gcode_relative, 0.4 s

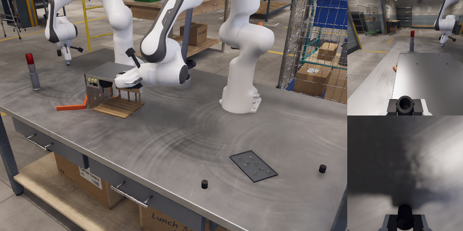R 147 -792 786, 0 0 -100, 50 87 0, 19. L 449 9 964, 16 -97 -18, -99 -17 0, 19. Camera 1266 853 1408, -71 -51 -48, -58 81 0

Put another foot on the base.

T1 G91 G1 X0.0 Y0.1 Z1.9 A0.0 B0.0 C0.0 S0.0
T2 G91 G1 X0.0 Y-0.1 Z-1.9 A0.0 B0.0 C0.0 S32.8
